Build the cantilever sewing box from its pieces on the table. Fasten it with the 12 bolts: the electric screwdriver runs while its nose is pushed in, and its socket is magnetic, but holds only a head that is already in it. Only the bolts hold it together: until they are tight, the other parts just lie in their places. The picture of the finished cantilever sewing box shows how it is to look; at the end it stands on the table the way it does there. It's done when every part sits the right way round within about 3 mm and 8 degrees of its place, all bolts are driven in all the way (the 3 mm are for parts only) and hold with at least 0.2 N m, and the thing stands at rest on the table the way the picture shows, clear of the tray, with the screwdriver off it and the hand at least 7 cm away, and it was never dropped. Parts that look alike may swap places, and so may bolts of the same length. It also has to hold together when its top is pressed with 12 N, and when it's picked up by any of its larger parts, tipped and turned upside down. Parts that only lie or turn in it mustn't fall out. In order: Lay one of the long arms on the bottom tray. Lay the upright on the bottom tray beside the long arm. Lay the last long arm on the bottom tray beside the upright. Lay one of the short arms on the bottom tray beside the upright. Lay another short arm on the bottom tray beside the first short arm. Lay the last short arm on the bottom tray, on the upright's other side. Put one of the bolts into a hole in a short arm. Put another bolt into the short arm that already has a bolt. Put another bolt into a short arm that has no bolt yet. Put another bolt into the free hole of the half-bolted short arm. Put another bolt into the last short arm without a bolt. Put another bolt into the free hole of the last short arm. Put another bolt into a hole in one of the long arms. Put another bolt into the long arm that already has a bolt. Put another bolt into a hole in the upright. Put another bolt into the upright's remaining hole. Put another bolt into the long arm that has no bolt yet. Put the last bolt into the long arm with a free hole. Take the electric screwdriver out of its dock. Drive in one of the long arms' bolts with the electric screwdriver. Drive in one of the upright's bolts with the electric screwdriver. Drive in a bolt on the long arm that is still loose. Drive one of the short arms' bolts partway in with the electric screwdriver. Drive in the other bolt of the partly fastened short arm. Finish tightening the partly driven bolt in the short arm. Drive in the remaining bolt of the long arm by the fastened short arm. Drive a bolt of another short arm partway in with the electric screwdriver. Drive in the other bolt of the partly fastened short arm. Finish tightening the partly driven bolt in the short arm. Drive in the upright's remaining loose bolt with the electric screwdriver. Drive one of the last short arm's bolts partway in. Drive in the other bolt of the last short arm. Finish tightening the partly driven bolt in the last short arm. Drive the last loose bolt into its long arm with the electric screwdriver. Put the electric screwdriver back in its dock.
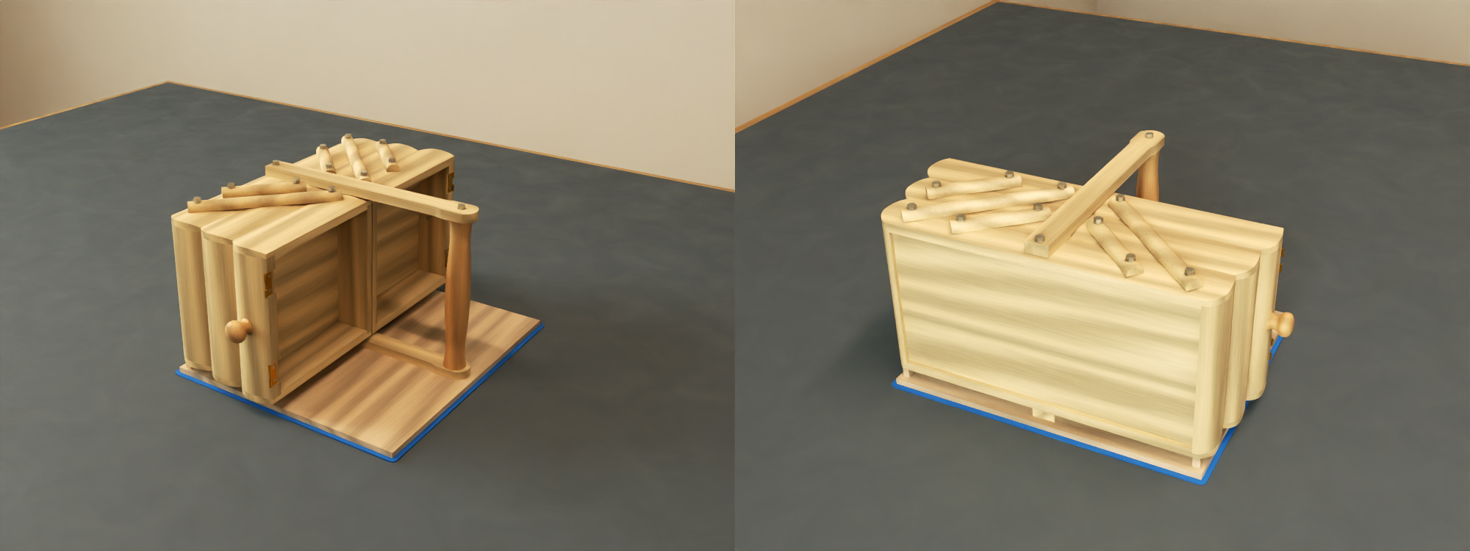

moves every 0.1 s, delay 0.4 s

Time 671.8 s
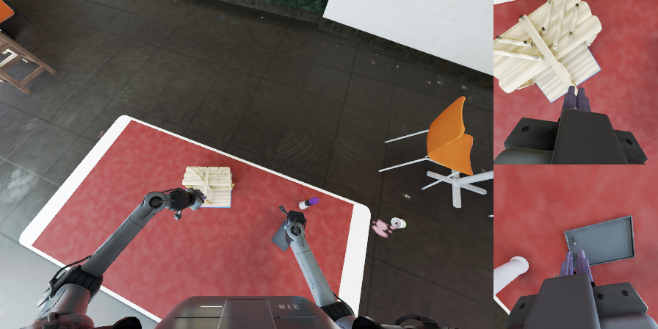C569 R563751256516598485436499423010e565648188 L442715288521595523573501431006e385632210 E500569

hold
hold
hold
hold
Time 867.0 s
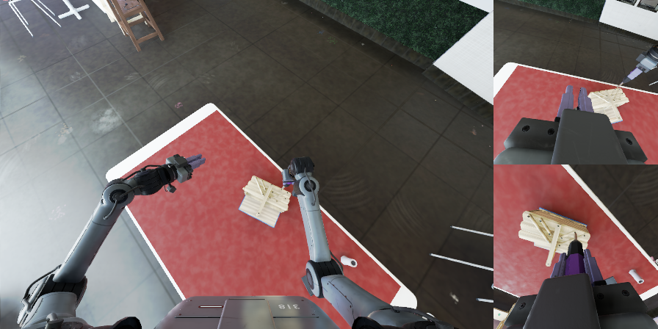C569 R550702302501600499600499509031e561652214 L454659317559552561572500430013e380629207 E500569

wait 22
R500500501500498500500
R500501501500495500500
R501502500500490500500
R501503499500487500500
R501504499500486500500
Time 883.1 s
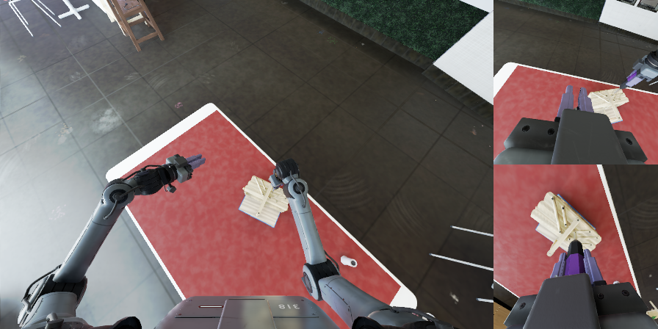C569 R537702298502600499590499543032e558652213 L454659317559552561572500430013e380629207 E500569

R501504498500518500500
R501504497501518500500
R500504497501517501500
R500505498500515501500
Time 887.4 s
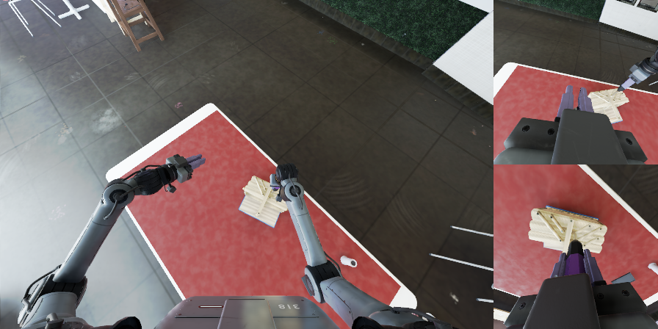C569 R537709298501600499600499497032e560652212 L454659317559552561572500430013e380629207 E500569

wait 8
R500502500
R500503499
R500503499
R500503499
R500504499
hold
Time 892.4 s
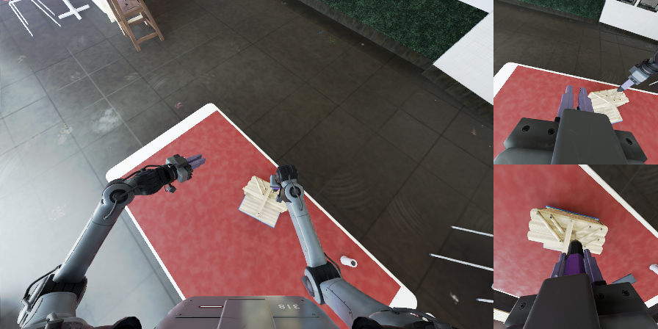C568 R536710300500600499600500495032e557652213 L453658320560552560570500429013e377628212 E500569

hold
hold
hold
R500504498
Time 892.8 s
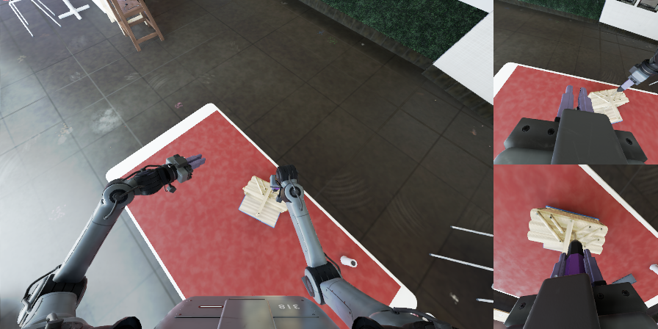C568 R536710300500600499600500496032e557652213 L453658320560552560570500429013e377628212 E500569

hold
R500504498
hold
R500504498
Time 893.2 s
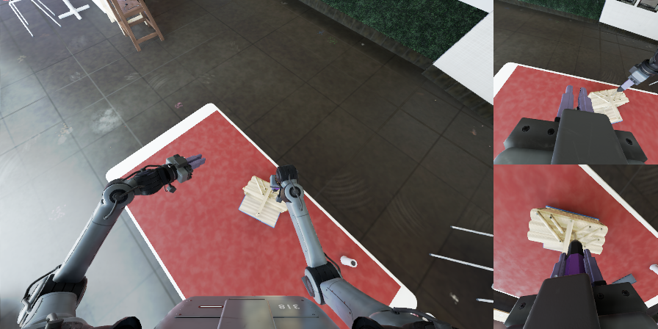C568 R536710300500600499600500496032e557652213 L453658320560552560570500429013e377628212 E500569

hold
R500504498
R501505498
hold
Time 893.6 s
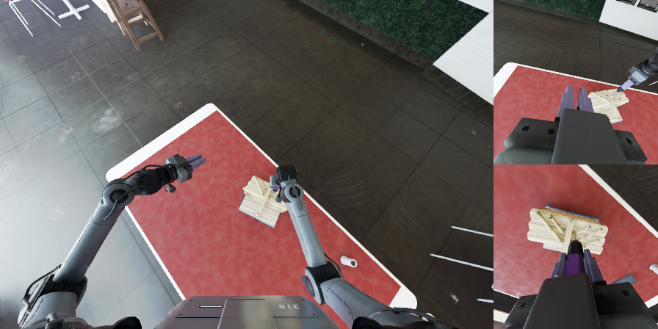C568 R536710300501600499600499496032e557652213 L453658320560552560570500429013e377628212 E500569

hold
hold
R500504498
hold
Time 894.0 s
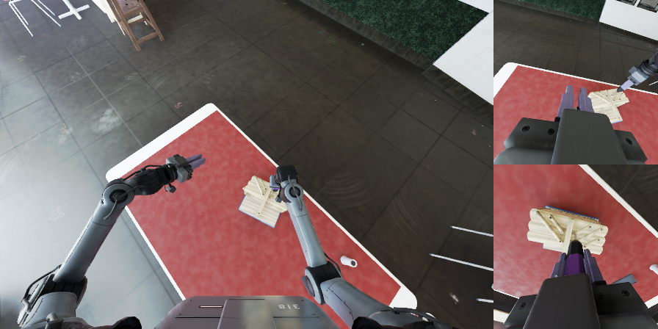C568 R536711300501600499600499496032e557652213 L453658320560552560570500429013e377628212 E500569

hold
hold
R501505498
hold
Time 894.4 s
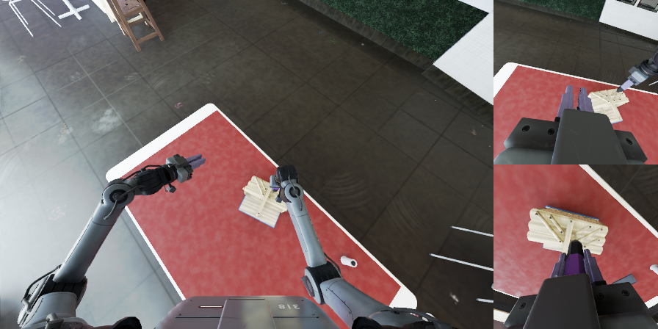C568 R536711300500600499600500496032e557652213 L453658320560552560570500429013e377628212 E500569

hold
hold
hold
R500504498
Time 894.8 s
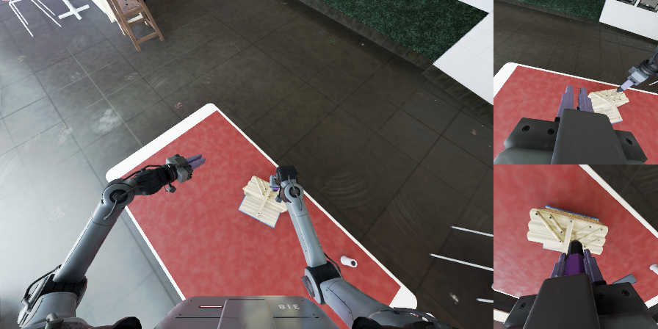C568 R536711300500600499600500496032e557652213 L453658320560552560570500429013e377628212 E500569

hold
hold
hold
hold
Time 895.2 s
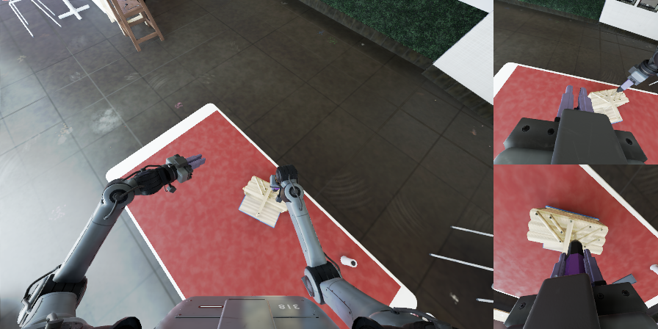C568 R536711300500600499600500496032e557652213 L453658320560552560570500429013e377628212 E500569

hold
hold
hold
hold
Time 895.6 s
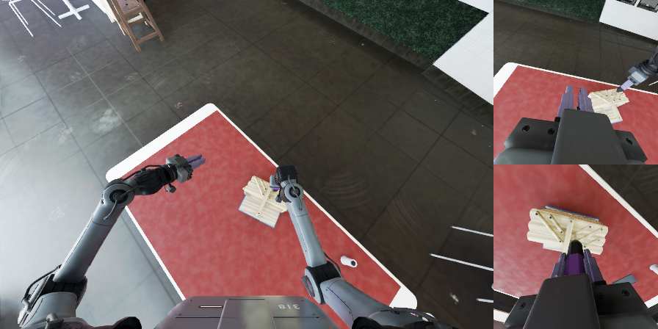C568 R536711300501600499600499496032e557652213 L453658320560552560570500429013e377628212 E500569

hold
hold
hold
hold
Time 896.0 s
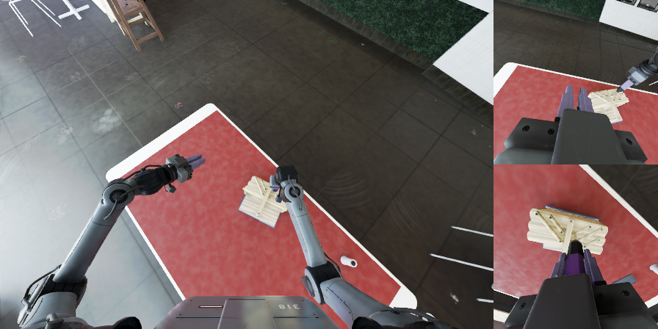C568 R536711300501600499600499496032e557652213 L453658320560552560570500429013e377628212 E500569

hold
hold
R500501498
R501498499
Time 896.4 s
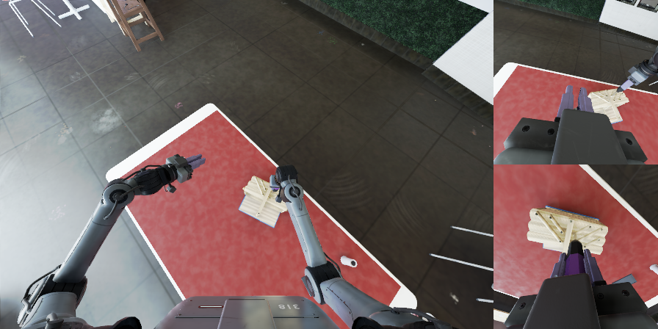C568 R536711300501600499600499496032e557652213 L453658320560552560570500429013e377628212 E500569

R504494501
R508491504
R515489507
R522491509500500498500
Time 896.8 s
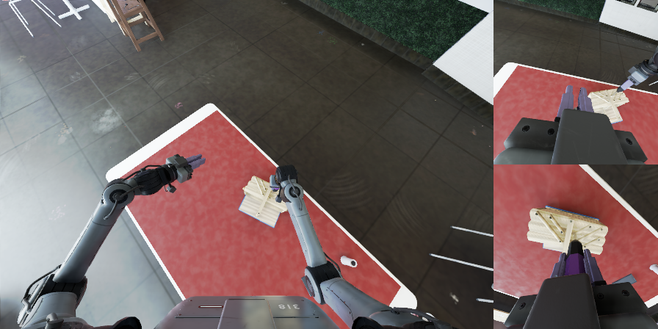C568 R536710300501600499600499496032e557652213 L453658320560552560570500429013e377628212 E500569

R523496508
R521500506
R514502504
R507502502
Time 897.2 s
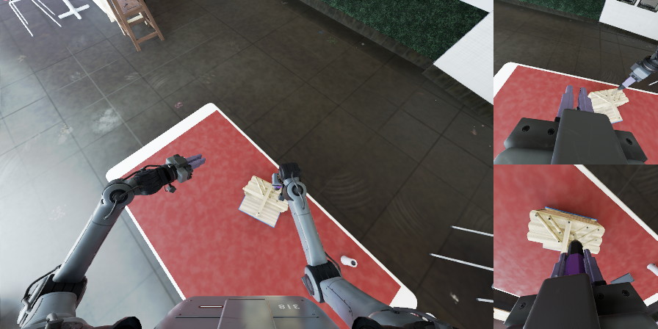C569 R541708299501600499600499497032e560652212 L454659317559552561572500430013e380629207 E500569

hold
hold
hold
hold
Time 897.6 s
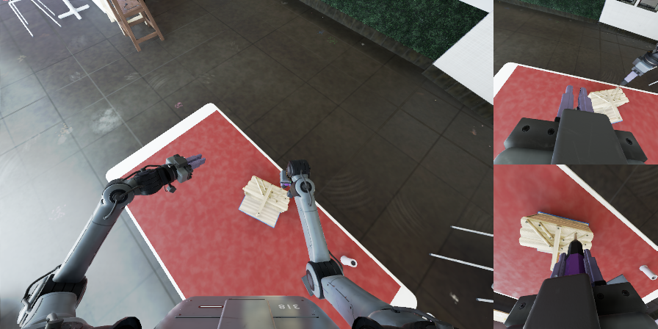C569 R549708302501600499600499497032e561652214 L454659317559552561572500430013e380629207 E500569

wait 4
R500500501
R500501500
hold
R500500500
R500500500
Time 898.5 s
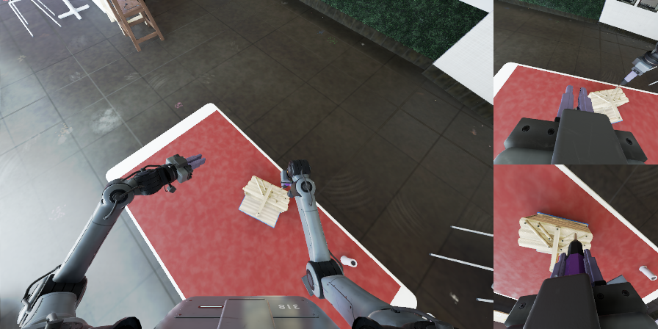C569 R550708302501600499600499497032e561652214 L454659317559552561572500430013e380629207 E500569

R500500500
R501501499
hold
R500500500
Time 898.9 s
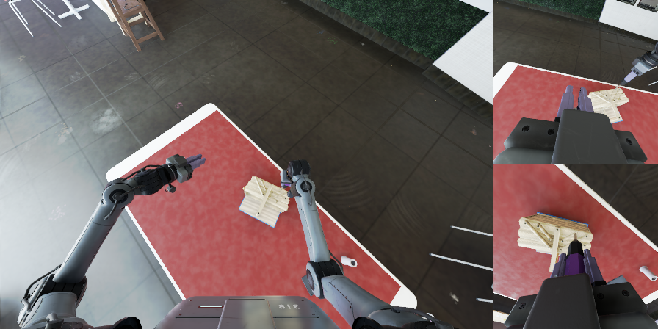C569 R550709302501600499600499497032e561652214 L454659317559552561572500430013e380629207 E500569

R500500500
R500501500
hold
hold
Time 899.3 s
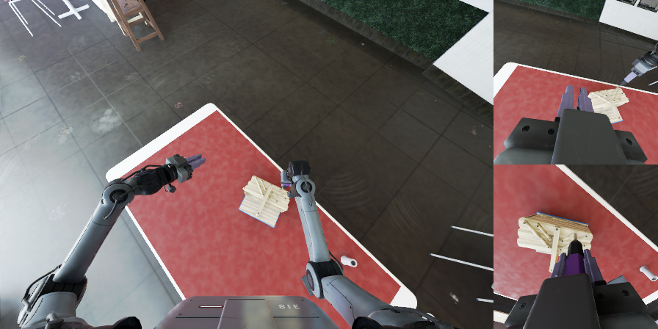C569 R550709302501600499600499497032e561652213 L454659317559552561572500430013e380629207 E500569

hold
hold
hold
hold
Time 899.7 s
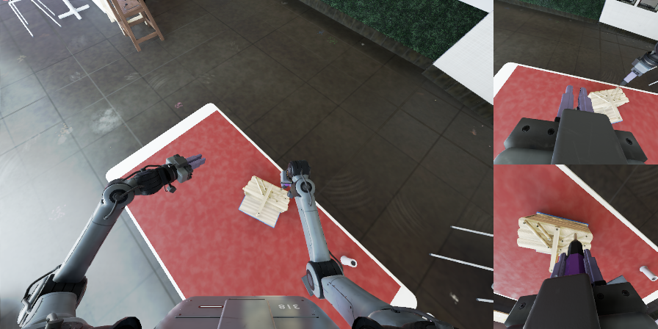C568 R549709304501600499600499495032e559652215 L453658320560552560570500429013e377628212 E500569

hold
hold
hold
hold
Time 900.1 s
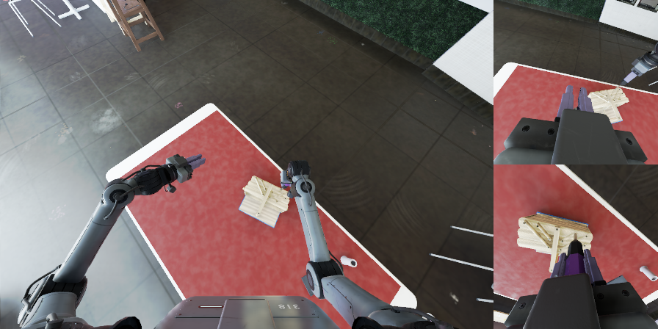C569 R550709302501600499600499497032e561652213 L454659317559552561572500430013e380629207 E500569

hold
hold
hold
R500503499
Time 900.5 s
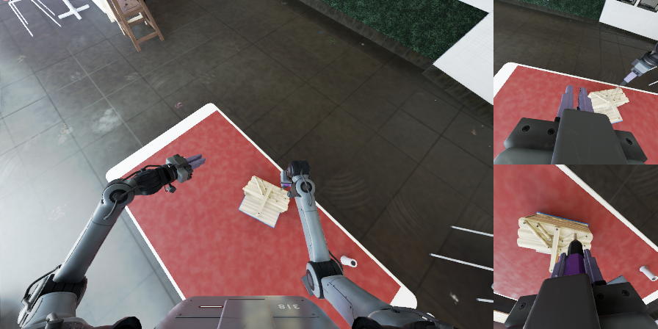C569 R550709302501600499600499497032e561652213 L454659317559552561572500430013e380629207 E500569

hold
R500503499
hold
R500503499
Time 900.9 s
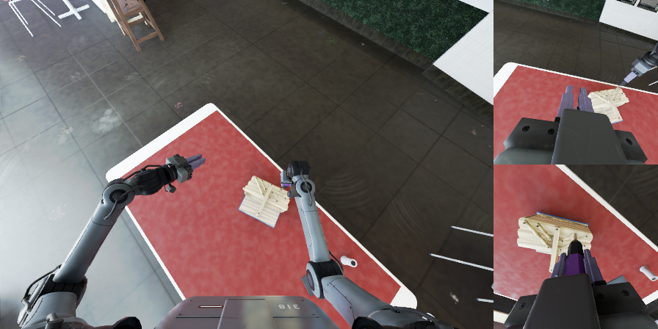C569 R550709302501600499600499497032e561652213 L454659317559552561572500430013e380629207 E500569

hold
R500503499
hold
R500503499
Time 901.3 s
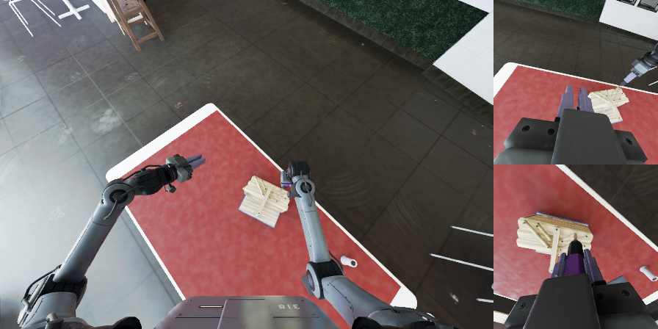C568 R549709304501600499600499495032e559652215 L453658320560552560570500429013e377628212 E500569

hold
R500504499
hold
hold
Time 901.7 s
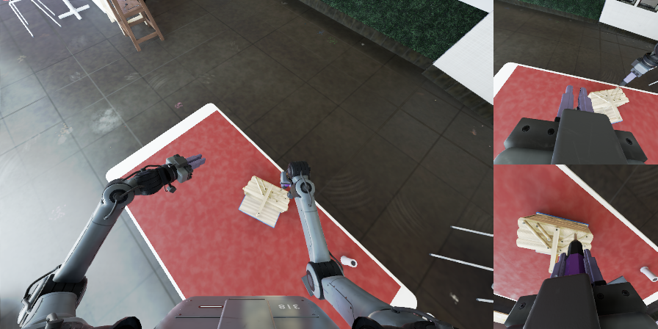C568 R549710304501600499600499495032e559652215 L453658320560552560570500429013e377628212 E500569

R500503498
hold
hold
R500504499
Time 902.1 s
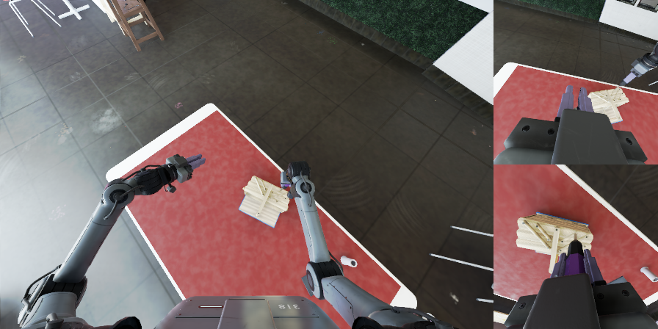C568 R549710304501600499600499495032e558652215 L453658320560552560570500429013e377628212 E500569

hold
hold
hold
R500504498
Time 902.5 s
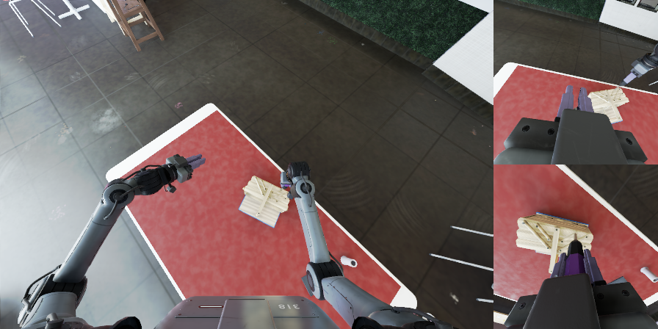C568 R549710303501600499600499495032e558652215 L453658320560552560570500429013e377628212 E500569

hold
hold
R500504499
hold
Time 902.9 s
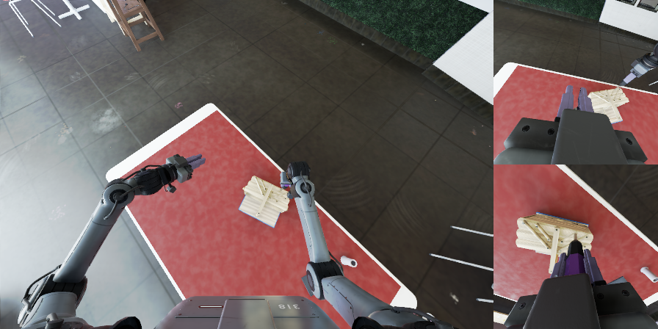C568 R549710304501600499600499495032e558652215 L453658320560552560570500429013e377628212 E500569

R500504498
R500504498
hold
hold
